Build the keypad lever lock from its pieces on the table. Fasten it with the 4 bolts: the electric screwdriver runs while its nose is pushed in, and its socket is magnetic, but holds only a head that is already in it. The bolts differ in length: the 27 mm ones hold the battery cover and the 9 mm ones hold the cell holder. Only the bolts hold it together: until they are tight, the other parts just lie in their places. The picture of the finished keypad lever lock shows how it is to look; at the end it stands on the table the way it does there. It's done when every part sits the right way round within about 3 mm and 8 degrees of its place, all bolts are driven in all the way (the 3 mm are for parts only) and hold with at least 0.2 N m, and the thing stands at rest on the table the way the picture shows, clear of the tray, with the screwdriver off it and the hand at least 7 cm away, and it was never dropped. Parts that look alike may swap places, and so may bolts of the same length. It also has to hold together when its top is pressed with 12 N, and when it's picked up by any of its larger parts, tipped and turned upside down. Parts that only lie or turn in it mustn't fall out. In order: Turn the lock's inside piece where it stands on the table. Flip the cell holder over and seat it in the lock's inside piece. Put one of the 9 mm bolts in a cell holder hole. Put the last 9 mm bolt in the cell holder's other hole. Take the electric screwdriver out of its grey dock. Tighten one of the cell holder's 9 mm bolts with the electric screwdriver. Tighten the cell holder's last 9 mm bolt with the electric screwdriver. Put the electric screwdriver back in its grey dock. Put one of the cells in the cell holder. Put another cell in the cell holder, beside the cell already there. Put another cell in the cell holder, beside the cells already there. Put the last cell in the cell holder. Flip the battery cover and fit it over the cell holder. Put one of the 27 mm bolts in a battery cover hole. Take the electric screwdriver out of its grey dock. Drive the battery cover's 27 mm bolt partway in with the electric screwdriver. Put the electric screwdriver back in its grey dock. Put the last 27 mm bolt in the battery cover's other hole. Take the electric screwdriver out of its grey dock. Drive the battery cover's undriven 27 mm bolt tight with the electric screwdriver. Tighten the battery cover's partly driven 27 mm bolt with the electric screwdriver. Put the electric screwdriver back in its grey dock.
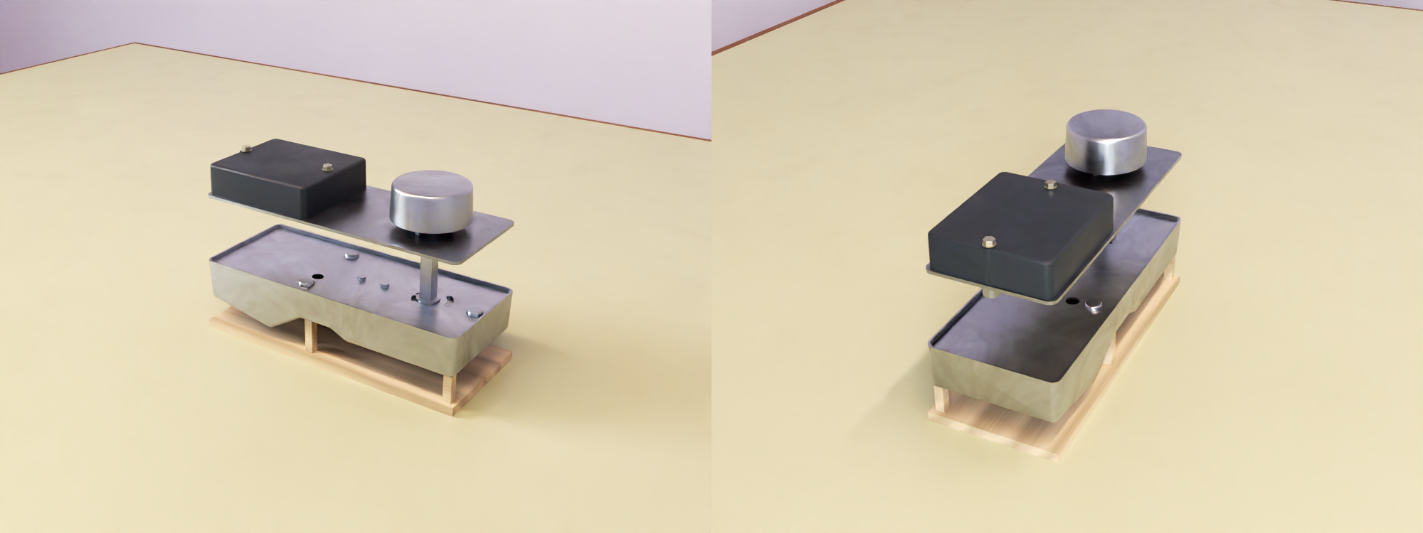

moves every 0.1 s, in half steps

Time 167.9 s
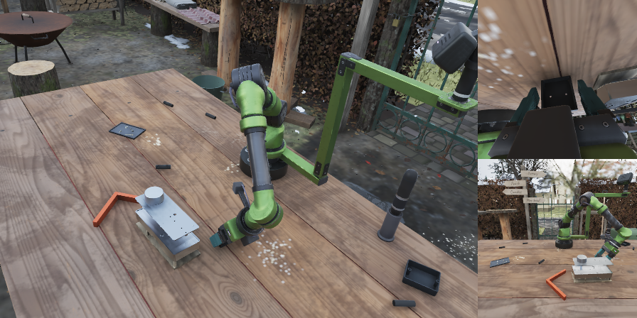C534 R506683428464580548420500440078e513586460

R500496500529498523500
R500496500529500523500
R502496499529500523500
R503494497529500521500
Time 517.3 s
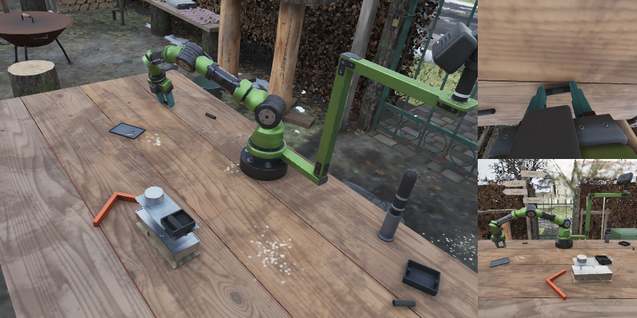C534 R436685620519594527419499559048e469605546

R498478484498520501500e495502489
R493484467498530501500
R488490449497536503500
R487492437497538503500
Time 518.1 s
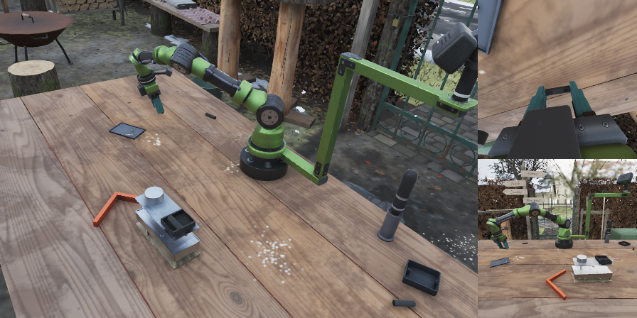C534 R431679593525596513459499591048e467602532

R491494405497538503500
R494494404499536502500
R496496402499536502500e505482434
R500496401499538502500
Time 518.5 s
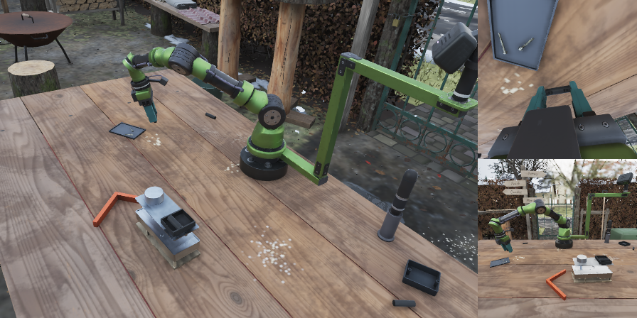C534 R430678572525597504487499599048e467597519

R502496400499538504500
R506496401499536504500
R509498402499536502500
R511498404499536502500e524484435
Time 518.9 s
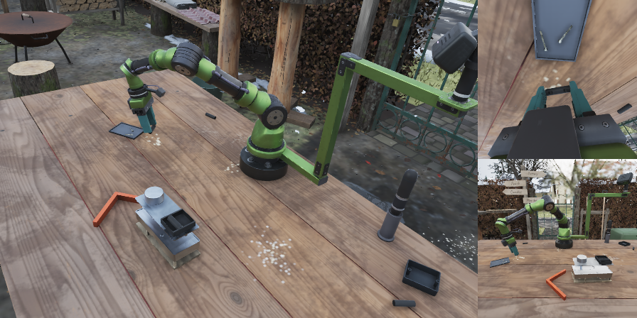C534 R431678553523597498511499599048e471592505

R516498406499538504500
R518498408501538504500
R519498410501536502500
R522496413501536502500e537488438
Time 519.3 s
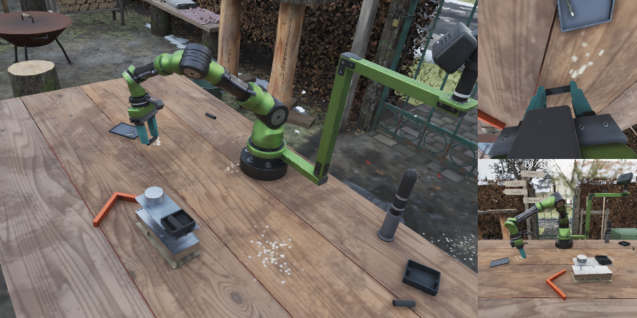C534 R435677533519598493539500592048e479588491

R525498416501536502500
R525498418501536504500
R528498422503538503500
R531500423502538501500e551498443
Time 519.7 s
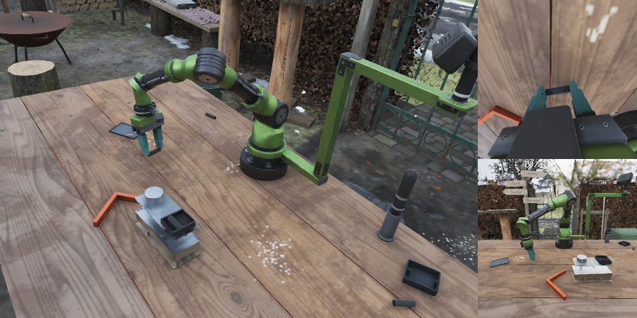C534 R441677515514599489563500578048e489585478

R532502427502536501500
R532502429502536501500
R533500431502536501500
R534500435502536501500e560512448
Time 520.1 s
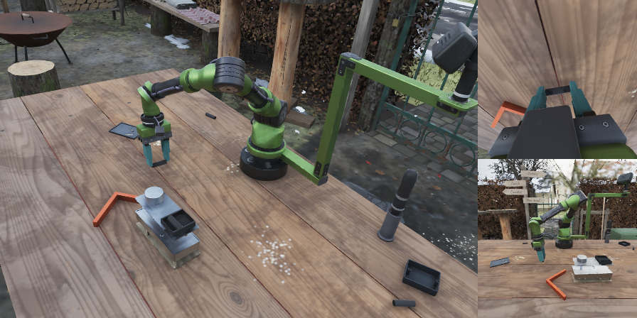C534 R448677499509599488582499557048e501586467

R535502439502538501500
R537502440502538501500
R538502442502536501500
R537502444502536501500
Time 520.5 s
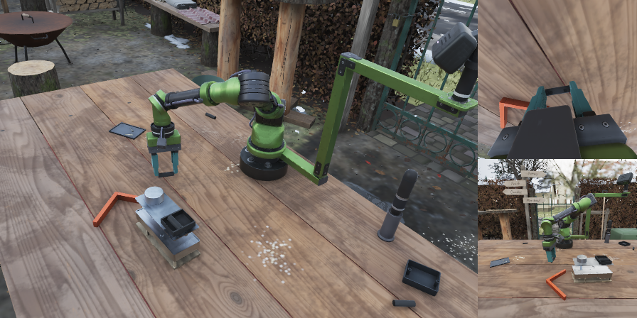C534 R457677484504599489596500529048e516590456

R537502446504536501500
R538502450504536499500e572536466
R539504452504538499500
R537504455504536499500
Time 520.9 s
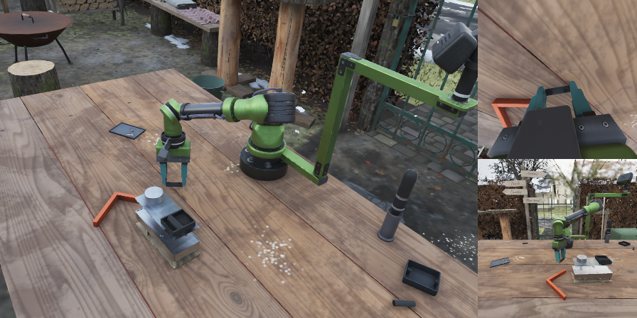C534 R466678473501600491600499501048e532597449

R530504467502528499500
R518502481500518500500
R513502486500512500500
R511502487502510499500
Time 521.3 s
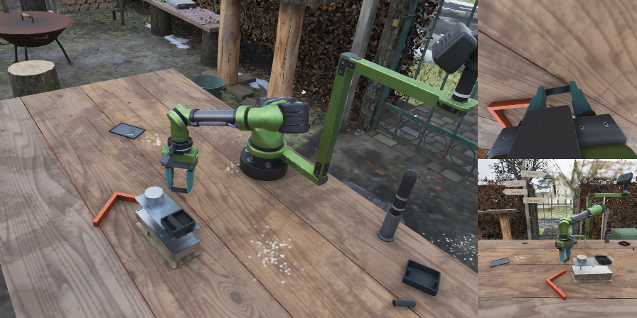C534 R470678468500600492599499487048e540601447

R512504492503512497500e510474514
R515504494503512497500e494402555
R516502483500516500500e487366589
R523500469501524502500e487382595
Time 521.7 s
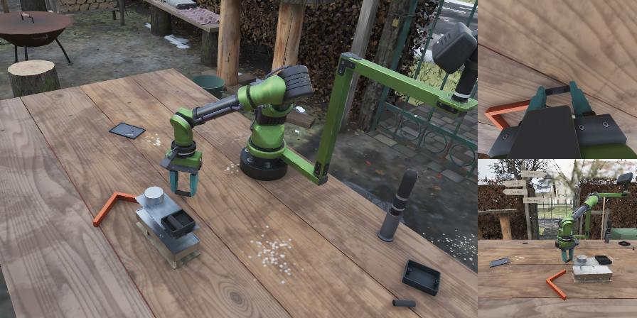C534 R473679465500600493597498476048e540585457

R530502465504532501500e491418581
R532504464504538501500e495448557
R530504467502538499500e496468538
R529506471501538498500e498482523
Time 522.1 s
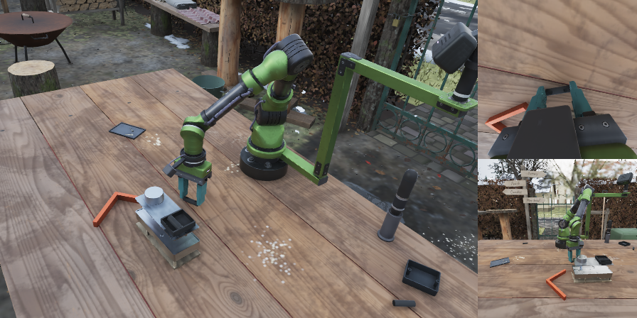C534 R480680458499600496587499451048e539572470

R527508476503538497500e499492513
R523510479503538497500e501498502
R517512485503536497500e499502498
R510510491501530498500e493502498
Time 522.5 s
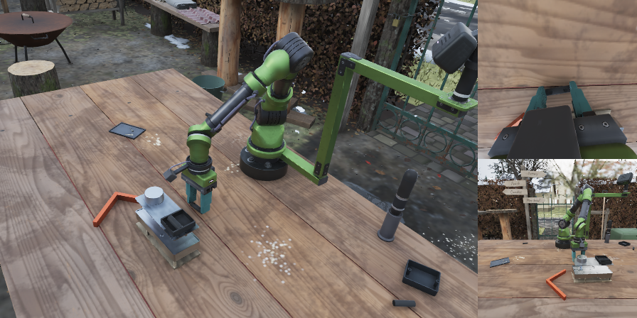C534 R485682454501600499571499429048e539571471

R505510496501520498500e490500501
R502510499502510499500
R500510500e490498501
R500510500
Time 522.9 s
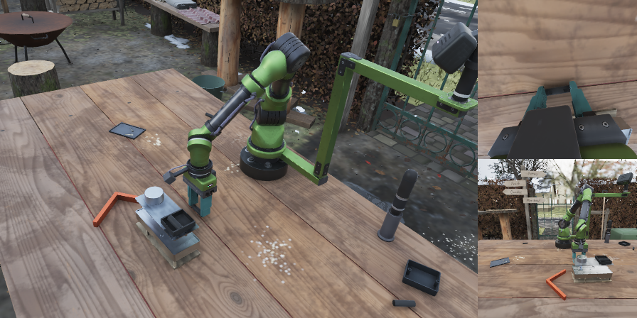C534 R485684454501600500565499424048e536571471

R500508500e488498503
hold
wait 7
R500502500500500500514
R500502500500500500508
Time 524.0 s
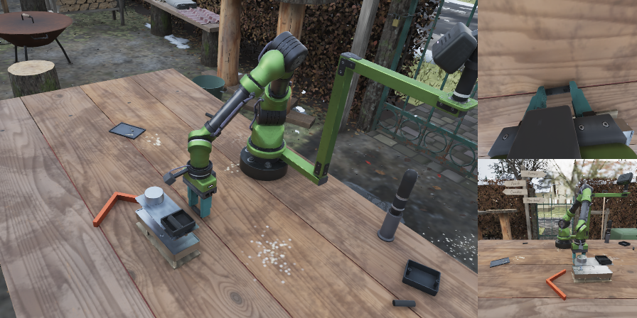C534 R485685454501600500565499424048e535571472

hold
hold
hold
hold
